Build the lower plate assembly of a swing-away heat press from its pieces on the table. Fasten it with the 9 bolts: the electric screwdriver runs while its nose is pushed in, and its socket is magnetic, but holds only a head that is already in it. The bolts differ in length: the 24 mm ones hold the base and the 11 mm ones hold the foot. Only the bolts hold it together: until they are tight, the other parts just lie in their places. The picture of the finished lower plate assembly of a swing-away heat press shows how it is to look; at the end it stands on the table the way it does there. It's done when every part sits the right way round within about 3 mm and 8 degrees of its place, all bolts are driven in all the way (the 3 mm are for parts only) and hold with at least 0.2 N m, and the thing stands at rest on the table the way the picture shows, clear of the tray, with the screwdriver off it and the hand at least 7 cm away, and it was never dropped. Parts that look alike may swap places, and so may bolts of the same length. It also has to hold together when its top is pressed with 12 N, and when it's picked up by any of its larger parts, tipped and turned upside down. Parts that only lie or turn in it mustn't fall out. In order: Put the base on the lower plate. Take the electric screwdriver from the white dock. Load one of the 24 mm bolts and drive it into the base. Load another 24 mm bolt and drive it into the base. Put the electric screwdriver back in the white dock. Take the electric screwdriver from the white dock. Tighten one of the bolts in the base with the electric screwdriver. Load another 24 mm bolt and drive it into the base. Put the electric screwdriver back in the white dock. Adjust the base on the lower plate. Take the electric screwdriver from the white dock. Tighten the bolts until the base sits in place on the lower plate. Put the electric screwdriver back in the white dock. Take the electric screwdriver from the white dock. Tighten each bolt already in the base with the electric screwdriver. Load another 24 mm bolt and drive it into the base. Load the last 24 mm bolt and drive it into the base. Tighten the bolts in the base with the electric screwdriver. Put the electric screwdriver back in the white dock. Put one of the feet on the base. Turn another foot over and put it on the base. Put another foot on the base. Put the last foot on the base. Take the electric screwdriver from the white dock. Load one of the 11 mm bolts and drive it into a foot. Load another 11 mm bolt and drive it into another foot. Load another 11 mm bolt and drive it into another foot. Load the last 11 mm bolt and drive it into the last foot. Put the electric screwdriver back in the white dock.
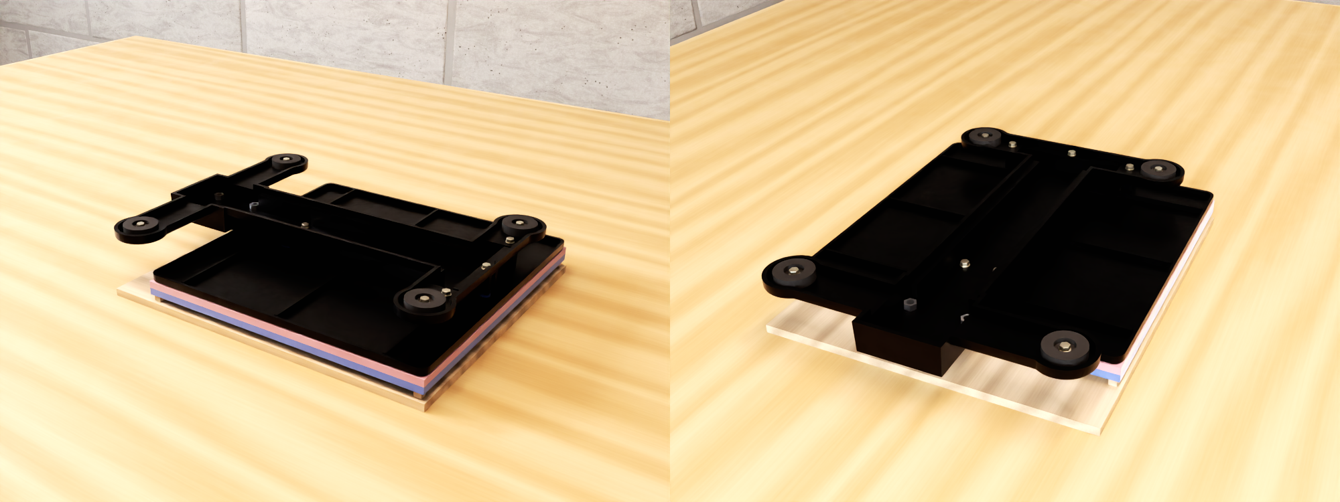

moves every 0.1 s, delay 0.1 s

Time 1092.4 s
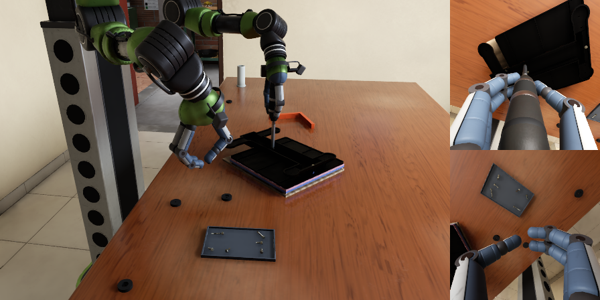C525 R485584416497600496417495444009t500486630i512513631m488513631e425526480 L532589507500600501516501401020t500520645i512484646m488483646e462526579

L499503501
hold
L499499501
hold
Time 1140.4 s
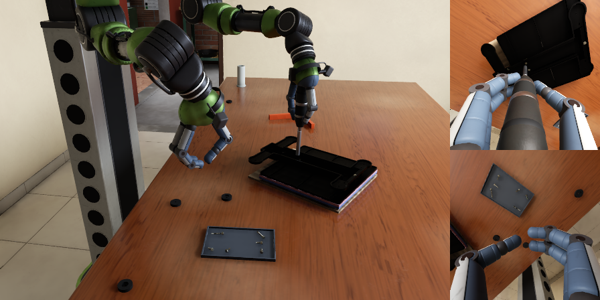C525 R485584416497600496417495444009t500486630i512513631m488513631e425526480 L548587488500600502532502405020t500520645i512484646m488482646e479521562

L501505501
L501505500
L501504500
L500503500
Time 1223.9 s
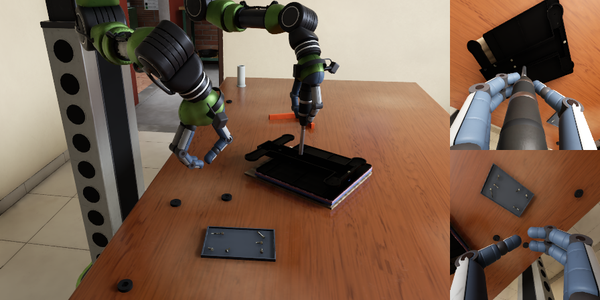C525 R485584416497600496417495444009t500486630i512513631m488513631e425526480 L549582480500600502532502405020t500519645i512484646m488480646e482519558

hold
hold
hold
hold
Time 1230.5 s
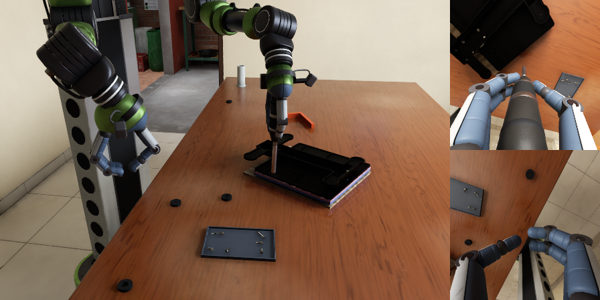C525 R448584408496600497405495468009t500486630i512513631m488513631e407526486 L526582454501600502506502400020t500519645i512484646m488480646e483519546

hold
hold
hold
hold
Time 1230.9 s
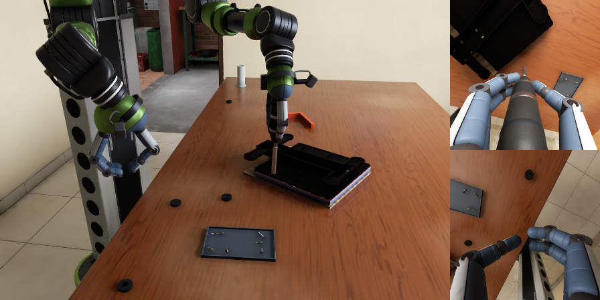C525 R449584408496600497405495468009t500486630i512513631m488513631e407526486 L527583454501600502507502400020t500519645i512484646m488480646e483519546

hold
hold
hold
hold
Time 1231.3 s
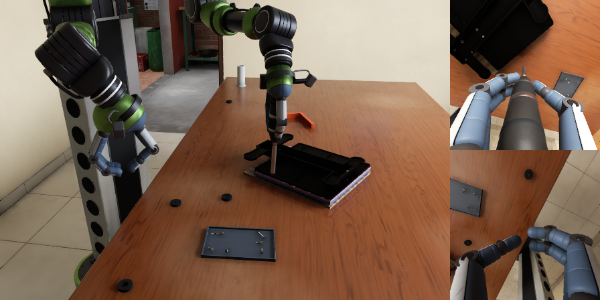C525 R449584408496600497405495468009t500486630i512513631m488513631e407526486 L527582454501600502507501400020t500519645i512484646m488480646e483519546

hold
hold
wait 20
L503498502
L507497503500499500500
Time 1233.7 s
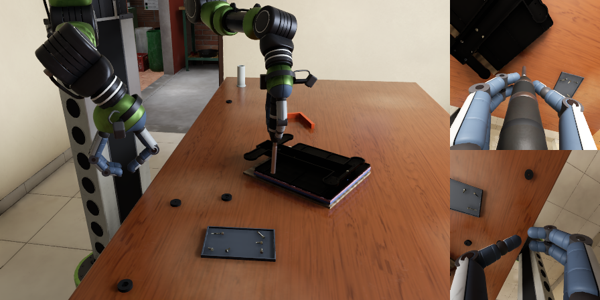C525 R449584408496600497405495468009t500486630i512513631m488513631e407526486 L527582454501600502507502400020t500519645i512484646m488480646e483519546

L516496505499497499500
L526496507499495499500
L538494510498493498500
L547493512498491498500
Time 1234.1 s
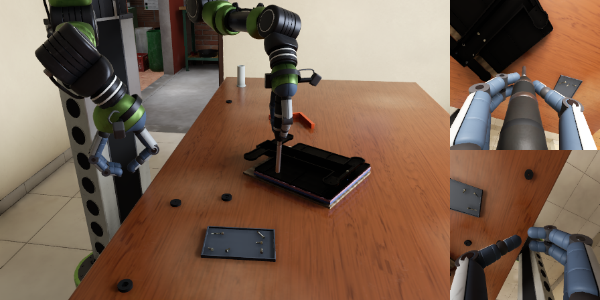C525 R449584408496600497405495468009t500486630i512513631m488513631e407526486 L532582455501600501510501400020t500519645i512484646m488480646e485519546

L555492514498490498500
L559491515499490498500
L560492516500490498500
L560491516500491498500
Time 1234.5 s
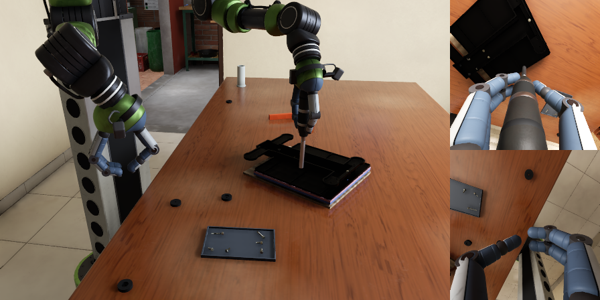C525 R449584408496600497405495468009t500486630i512513631m488513631e407526486 L549580459503600500520499402020t500519645i512484646m488480646e491517545

L556494515500491499500
L551496514500492499500
L540499511501494499500
L530502509501496500500
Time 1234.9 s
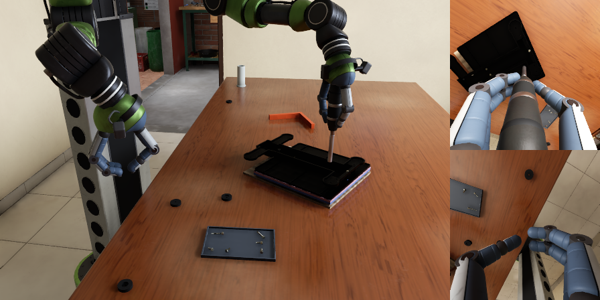C525 R449584408496600497405495468009t500486630i512513631m488513631e407526486 L564579463504600500528499404020t500519645i512484646m488480646e498513543

L518504506501497500500
L510504503
L503503502
hold
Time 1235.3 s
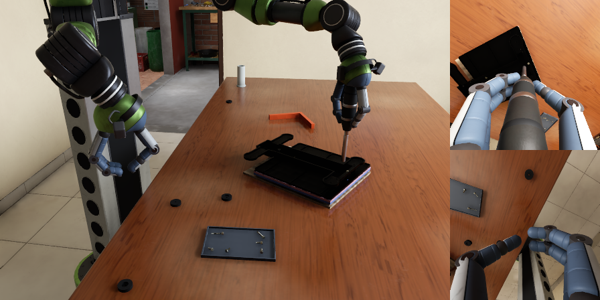C525 R449584408496600497405495468009t500486630i512513631m488513631e407526486 L572581465504600501532500405020t500519645i512484646m488480646e503510541

hold
hold
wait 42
L500499501
L502501500
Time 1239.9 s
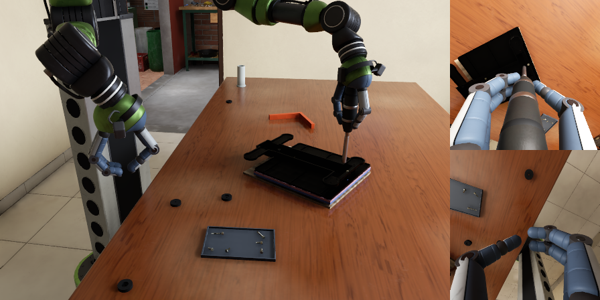C525 R449584408496600497405495468009t500486630i512513631m488513631e407526486 L572581465504600501532500405020t500519645i512484646m488480646e503510541

L503503498
L504505495
L504505495
L503503496
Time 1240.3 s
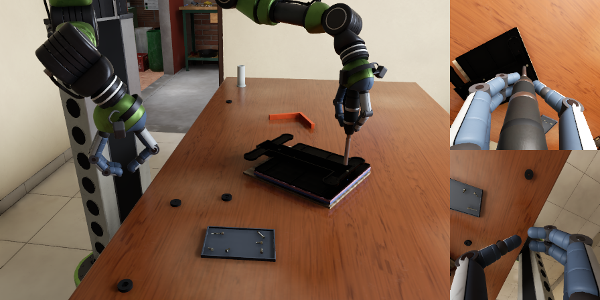C525 R449584408496600497405495468009t500486630i512513631m488513631e407526486 L574583464504600501532500405020t500519645i512484646m488480646e505508539

hold
hold
hold
hold
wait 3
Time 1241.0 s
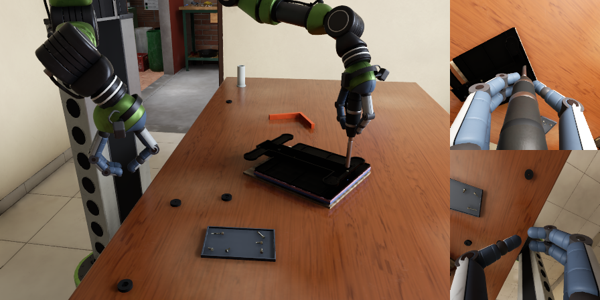C525 R449584408496600497405495468009t500486630i512513631m488513631e407526486 L574584463504600501532500405020t500519645i512484646m488480646e506507538

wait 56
L500499500
L501501499
L501502498
L501502498
L500502499
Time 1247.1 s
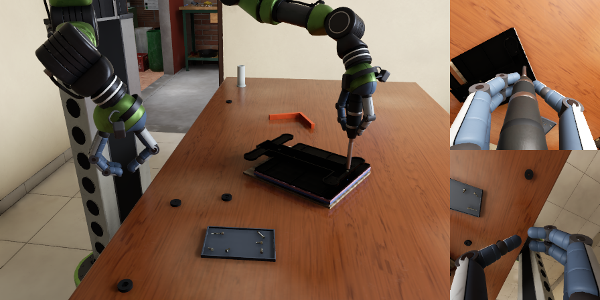C525 R449584408496600497405495468009t500486630i512513631m488513631e407526486 L575584462504600501532500405020t500519645i512484646m488480646e507506537

L499502500
L499502501
L499503501
L499503501
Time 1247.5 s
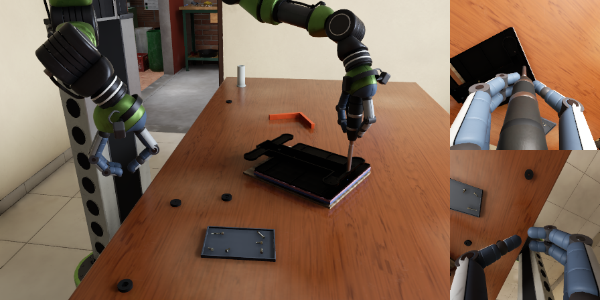C525 R449584408496600497405495468009t500486630i512513631m488513631e407526486 L575586462504600501532500405020t500519645i512484646m488480646e507506536

L499502501
L499498502
hold
hold
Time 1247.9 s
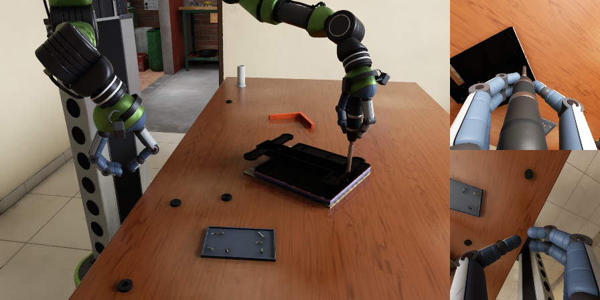C525 R449584408496600497405495468009t500486630i512513631m488513631e407526486 L575586462504600501532500405020t500519645i512484646m488480646e507506536

hold
hold
hold
hold
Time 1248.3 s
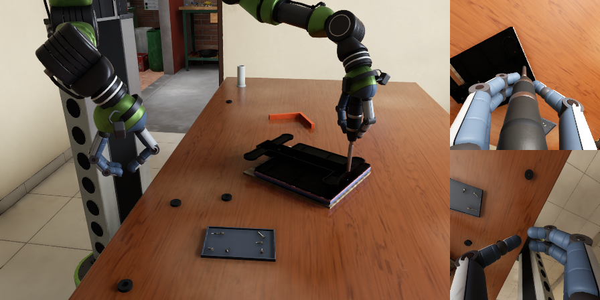C525 R449584408496600497405495468009t500486630i512513631m488513631e407526486 L575586462504600501532500405020t500519645i512484646m488480646e507506536

hold
hold
hold
hold
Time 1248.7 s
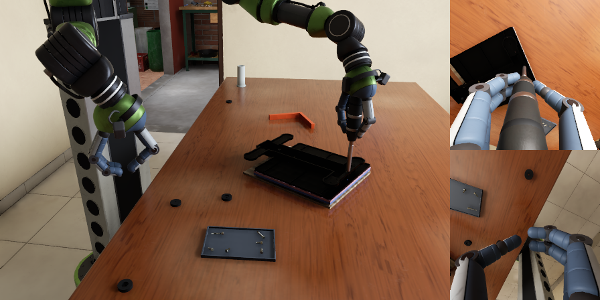C525 R449584408496600497405495468009t500486630i512513631m488513631e407526486 L575586462504600501532500405020t500519645i512484646m488480646e507506537

L499499501
L499501501
L499503501
L499505501
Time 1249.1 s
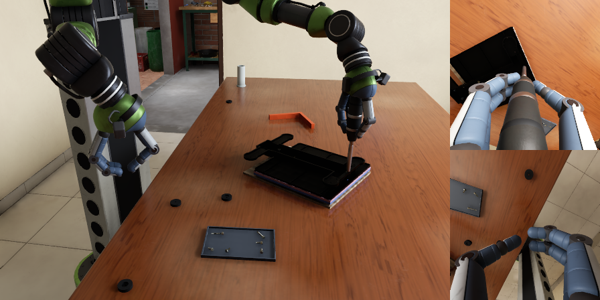C525 R449584408496600497405495468009t500486630i512513631m488513631e407526486 L575586462504600501532500405020t500519645i512484646m488480646e507506536

hold
hold
L499503502
L499503502
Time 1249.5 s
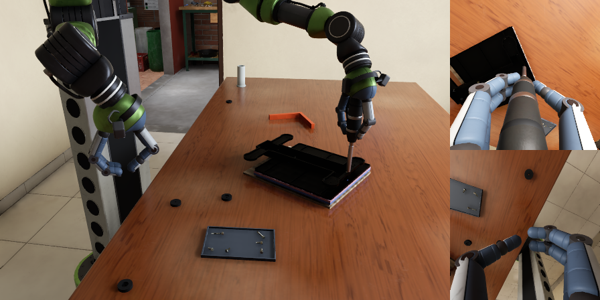C525 R449584408496600497405495468009t500486630i512513631m488513631e407526486 L575587462504600501532500405020t500519645i512484646m488480646e508505536

hold
L499504502
hold
hold
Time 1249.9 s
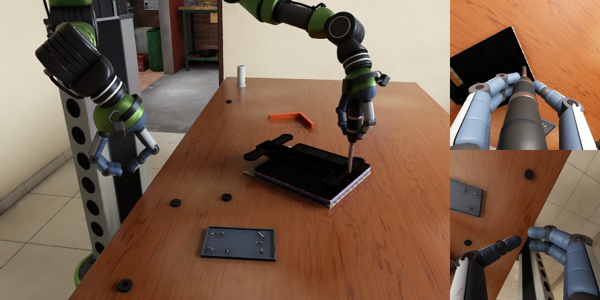C525 R449584408496600497405495468009t500486630i512513631m488513631e407526486 L575587462504600501532499405020t500519645i512484646m488480646e508505536

hold
hold
hold
hold
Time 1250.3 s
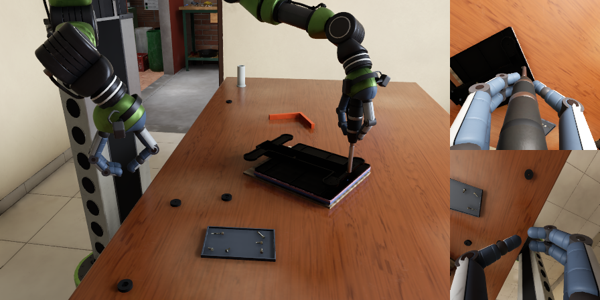C525 R449584408496600497405495468009t500486630i512513631m488513631e407526486 L575587462504600501532499405020t500519645i512484646m488480646e508505536

hold
hold
hold
hold
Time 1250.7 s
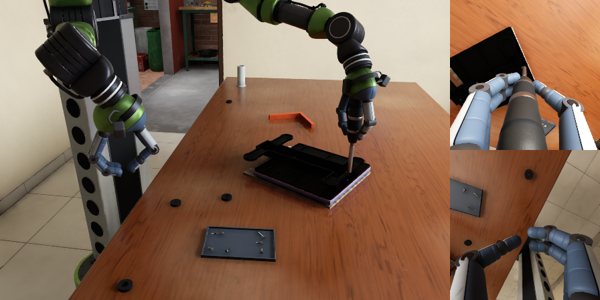C525 R449584408496600497405495468009t500486630i512513631m488513631e407526486 L575587462504600501532499405020t500519645i512484646m488480646e508505536

hold
hold
L498503503
hold
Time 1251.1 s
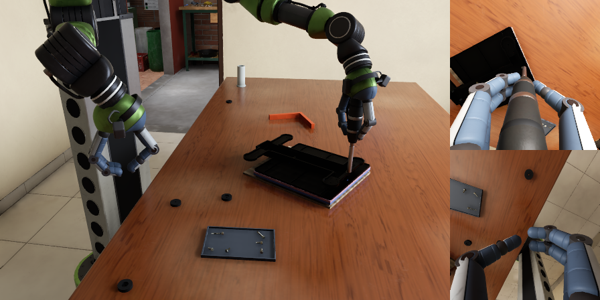C525 R449584408496600497405495468009t500486630i512513631m488513631e407526486 L575587462504600501532499405020t500519645i512484646m488480646e508505536

hold
L498504503
hold
L499504503
